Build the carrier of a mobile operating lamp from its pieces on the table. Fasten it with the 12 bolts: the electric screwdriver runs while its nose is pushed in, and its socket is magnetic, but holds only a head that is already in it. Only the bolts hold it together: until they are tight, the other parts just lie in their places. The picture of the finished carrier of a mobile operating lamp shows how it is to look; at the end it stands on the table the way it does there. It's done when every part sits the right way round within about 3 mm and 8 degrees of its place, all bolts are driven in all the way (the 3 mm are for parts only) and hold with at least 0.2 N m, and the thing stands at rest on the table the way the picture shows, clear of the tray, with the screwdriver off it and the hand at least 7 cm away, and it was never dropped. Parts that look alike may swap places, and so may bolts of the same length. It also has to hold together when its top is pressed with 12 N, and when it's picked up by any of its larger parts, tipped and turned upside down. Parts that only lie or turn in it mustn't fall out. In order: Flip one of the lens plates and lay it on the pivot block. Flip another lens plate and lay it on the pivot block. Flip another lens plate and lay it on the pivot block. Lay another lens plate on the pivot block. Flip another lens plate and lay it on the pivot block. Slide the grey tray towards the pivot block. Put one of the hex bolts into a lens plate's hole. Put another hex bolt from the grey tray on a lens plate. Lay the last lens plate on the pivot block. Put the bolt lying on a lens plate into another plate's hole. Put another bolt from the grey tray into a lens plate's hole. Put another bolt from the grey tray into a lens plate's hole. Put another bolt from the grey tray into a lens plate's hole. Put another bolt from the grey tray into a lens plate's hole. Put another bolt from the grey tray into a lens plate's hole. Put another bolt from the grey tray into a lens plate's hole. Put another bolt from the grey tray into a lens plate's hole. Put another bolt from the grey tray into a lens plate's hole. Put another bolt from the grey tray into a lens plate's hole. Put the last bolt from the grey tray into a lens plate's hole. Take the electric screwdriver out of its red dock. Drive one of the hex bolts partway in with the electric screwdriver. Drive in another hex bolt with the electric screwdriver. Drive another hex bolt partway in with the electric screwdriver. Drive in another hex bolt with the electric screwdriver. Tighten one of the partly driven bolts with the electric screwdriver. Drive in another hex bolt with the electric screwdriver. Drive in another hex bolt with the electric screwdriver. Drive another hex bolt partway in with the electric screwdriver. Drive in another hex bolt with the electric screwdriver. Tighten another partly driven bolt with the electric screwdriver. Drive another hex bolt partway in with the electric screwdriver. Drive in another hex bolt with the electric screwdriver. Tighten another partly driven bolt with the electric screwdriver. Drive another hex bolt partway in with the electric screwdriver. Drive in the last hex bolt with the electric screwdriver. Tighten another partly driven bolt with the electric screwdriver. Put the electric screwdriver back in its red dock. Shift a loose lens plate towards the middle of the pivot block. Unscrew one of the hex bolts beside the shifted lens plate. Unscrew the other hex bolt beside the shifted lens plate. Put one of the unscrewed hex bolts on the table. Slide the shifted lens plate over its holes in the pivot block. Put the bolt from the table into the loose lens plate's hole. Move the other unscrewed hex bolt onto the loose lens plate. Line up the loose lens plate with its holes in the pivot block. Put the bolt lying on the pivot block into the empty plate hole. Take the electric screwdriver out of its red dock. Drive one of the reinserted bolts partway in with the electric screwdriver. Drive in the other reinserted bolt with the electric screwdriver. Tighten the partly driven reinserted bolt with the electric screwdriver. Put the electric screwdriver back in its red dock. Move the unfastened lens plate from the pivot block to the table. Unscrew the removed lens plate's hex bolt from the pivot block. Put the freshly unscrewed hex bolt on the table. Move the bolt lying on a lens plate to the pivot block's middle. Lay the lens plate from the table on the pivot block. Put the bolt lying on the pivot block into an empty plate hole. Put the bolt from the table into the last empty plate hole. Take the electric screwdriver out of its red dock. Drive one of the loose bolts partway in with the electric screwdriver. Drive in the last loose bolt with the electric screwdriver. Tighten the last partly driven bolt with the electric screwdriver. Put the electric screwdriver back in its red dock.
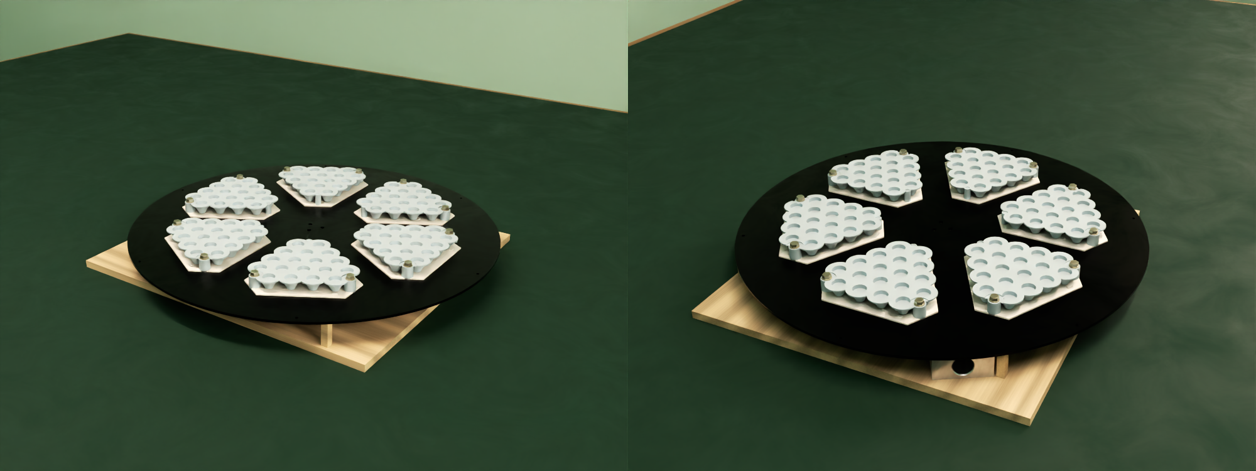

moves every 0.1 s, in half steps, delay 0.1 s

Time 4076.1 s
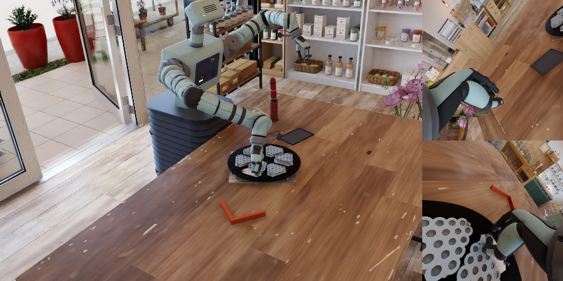C529 R532744615501600502462502407006t514526590i515552592m506536562e471669642 L606680766500600502433499574010t513473605i518449605m503450605e567647855

Rt500503500i501495500
Rt500502500i501495500
Rt499502500i500495500
Rt500503500
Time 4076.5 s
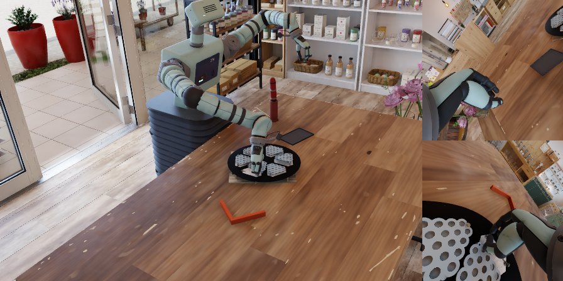C529 R532744615501600502462502407000t515530590i516546592m506536562e471669642 L606680766500600502433499574010t513473605i518449605m503450605e567647855

Rt500504500i500500499
Rt500504500
R499500501t500499500i500498499
R499500501t500501498i500495498
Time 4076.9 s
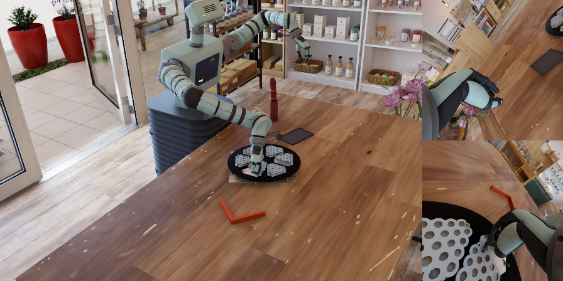C529 R532744615501600502462502407000t514533591i516547592m506536562e471669642 L606680766500600502433499574010t513473605i518449605m503450605e567647855

Rt501502498i501494498m500500497
R499498501500498500500
R499498501500488500500
R499498501500478500500m500500497
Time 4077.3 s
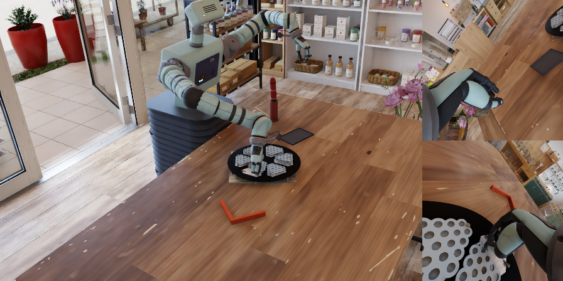C529 R532744615501600502464502407000t515531590i516545592m506536560e470669642 L605680766500600502433499574010t513473605i518449605m503450605e567647855

R499498501500464500500
R499498501500454500500t500504498m500500497
R499498501501450499500m500500497e468494490
R499498501501448499500
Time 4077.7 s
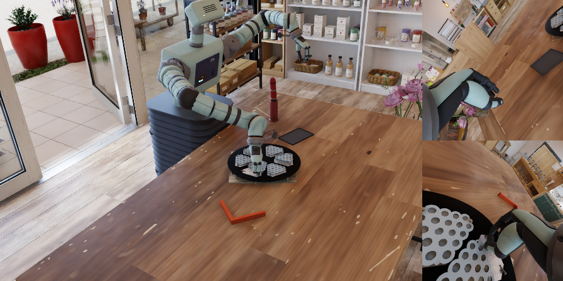C529 R532744615500600502492502400000t515531590i516545592m506536556e463668640 L606680766500600502433499574010t513473605i518449605m503450605e567647855

R499498501500448500500m500501498
R500498500499448499500
R500498500500448497500
R499500501501450499500
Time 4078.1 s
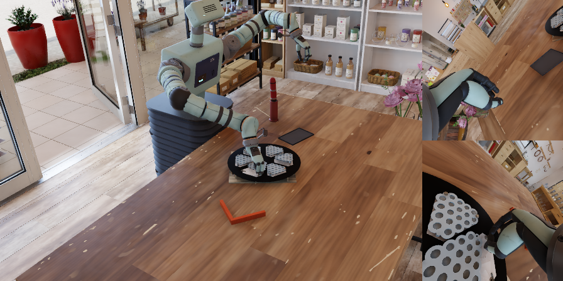C529 R532744615500600502532502405000t514531590i516545592m506537554e455667638 L606680766500600502433499574010t513473605i518449605m503450605e567647855

R497500500500450500500
R497498500500450500500t501504498
R499498501500450500500
R497498500501450499500
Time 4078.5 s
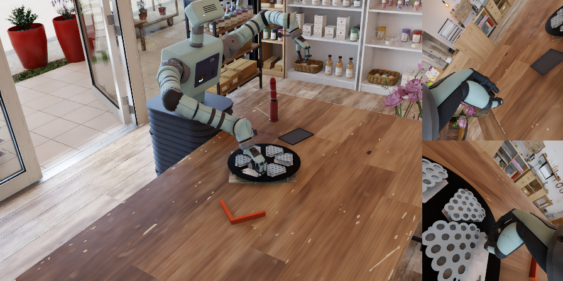C529 R532744616498600502566502425000t514531591i516545592m506537554e449667637 L606680766500600502433499574010t513473605i518449605m503450605e567647855

R496498501501448499500e492492500
R496498501500448500500
R497498500500450500500
R497498500500450500500
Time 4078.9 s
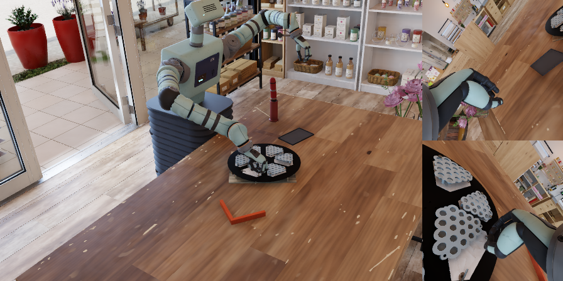C529 R531744616498600501590502456000t514531590i516545592m506537554e447666637 L606680766500600502433499574010t513473605i518449605m503450605e567647855

R497498500500450500500
R497498500501450499500
R497500500501448499500
R496498501500448500500
